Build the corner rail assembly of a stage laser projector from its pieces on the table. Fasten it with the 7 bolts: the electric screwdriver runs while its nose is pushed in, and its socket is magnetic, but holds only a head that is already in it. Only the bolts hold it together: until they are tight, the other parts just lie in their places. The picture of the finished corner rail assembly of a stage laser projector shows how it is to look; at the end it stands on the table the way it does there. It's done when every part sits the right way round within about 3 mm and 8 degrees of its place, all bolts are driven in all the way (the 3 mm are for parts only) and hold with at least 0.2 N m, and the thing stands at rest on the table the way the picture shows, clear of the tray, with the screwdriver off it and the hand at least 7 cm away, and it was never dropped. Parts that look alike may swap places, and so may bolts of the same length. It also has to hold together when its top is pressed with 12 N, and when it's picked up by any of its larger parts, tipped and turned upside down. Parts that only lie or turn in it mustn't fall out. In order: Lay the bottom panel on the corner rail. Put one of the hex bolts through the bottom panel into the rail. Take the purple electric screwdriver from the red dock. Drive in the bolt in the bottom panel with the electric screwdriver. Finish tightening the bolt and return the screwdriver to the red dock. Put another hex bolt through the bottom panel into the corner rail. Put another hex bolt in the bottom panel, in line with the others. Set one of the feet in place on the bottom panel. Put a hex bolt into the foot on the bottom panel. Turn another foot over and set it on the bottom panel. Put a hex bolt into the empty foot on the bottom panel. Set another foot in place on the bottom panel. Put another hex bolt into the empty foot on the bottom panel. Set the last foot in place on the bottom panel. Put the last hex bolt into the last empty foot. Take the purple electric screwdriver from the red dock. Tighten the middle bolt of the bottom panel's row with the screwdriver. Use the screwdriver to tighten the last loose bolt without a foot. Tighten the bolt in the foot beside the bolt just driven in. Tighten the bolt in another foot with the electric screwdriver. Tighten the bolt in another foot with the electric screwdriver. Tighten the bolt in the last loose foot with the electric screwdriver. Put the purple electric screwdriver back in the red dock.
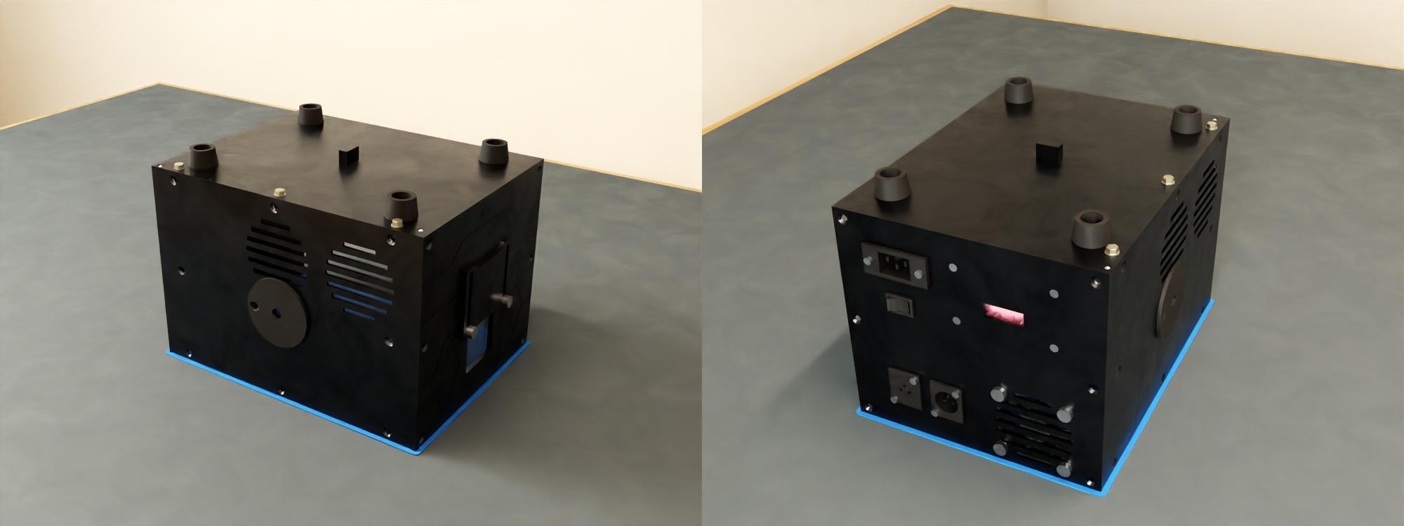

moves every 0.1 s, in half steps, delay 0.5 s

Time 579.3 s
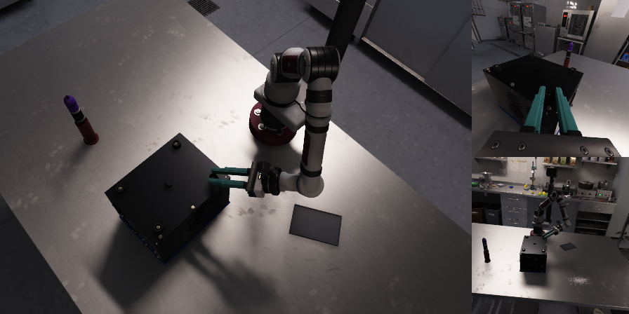C561 R494719356407532520521499598021

hold
hold
hold
hold
hold
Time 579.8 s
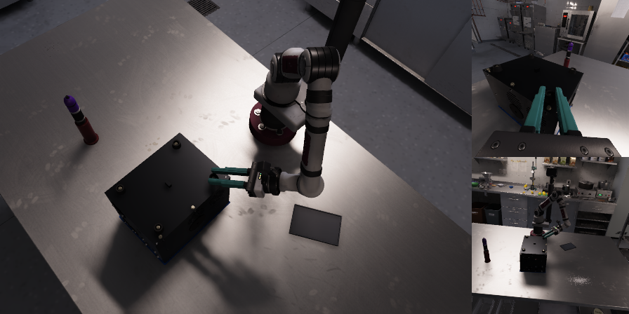C561 R494719356407532520521499598021

hold
hold
hold
hold
hold
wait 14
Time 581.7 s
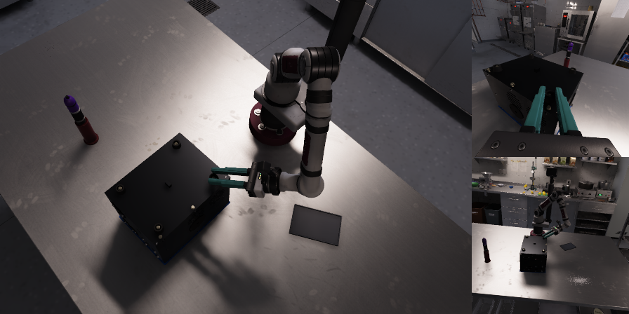C561 R494719356407532520521499598021

hold
hold
hold
hold
hold
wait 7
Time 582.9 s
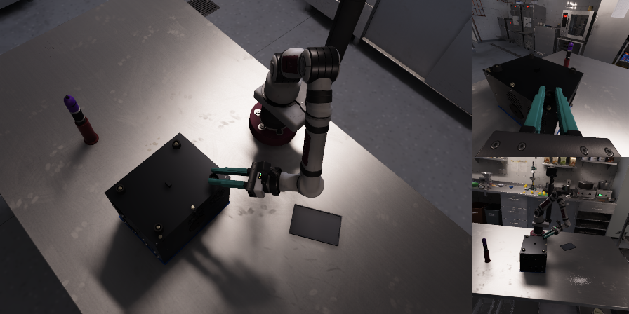C561 R494719356407532520521499598021

hold
R502502500
R501502502
R499502504
R497502503
R496502501
R496502499
R497502497
R497502495
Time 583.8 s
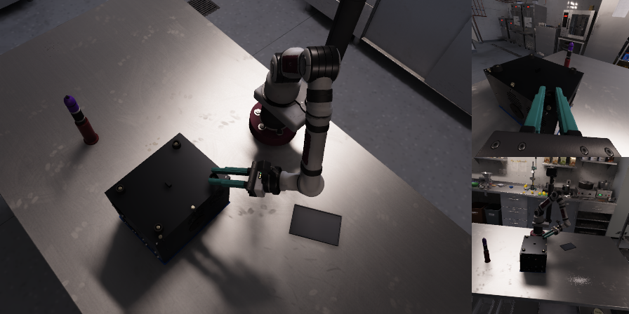C561 R494719356407532519520500598021

R499502494
R501502494
hold
R500502498
R500502500
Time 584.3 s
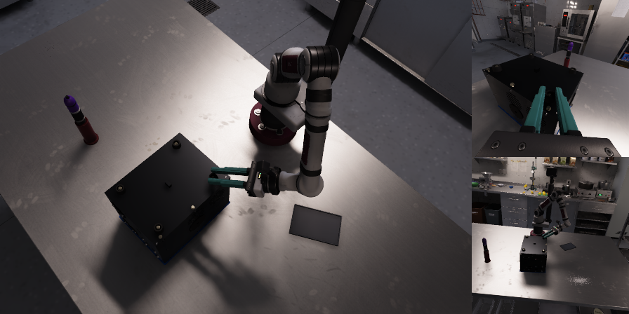C561 R493719356408532520521499598021

hold
R500502502
R498502501
R496502501
hold
